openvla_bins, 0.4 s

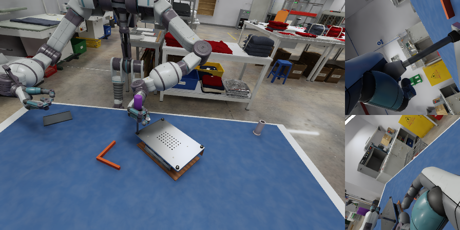R -545 -78 770, 96 -4 27, 20 77 -61, 0, tips 24 43 133, 27 73 135, 9 54 92. L -104 20 750, 72 50 -48, 67 -31 68, 0, tips 48 -74 129, 29 -47 85, 8 -47 83. Base. Camera 1461, 10 -80 -60

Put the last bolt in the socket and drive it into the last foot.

128 128 128 128 128 128 0 128 128 128 128 128 128 128 128 128 127 129 129 128 128 128 0 128 128 128 128 128 128 128 128 128 128 128 128
